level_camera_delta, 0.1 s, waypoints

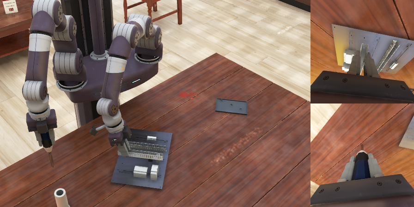R -380 1000 999, 0 100 0, 97 0 23, 33. L -110 1135 1076, 25 97 -5, 16 1 99, 15. Base. Camera 1218, 0 64 77, 100 -1 0

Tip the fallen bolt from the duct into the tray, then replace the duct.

R501499500500500500468 L500500500500500500494 B500500500
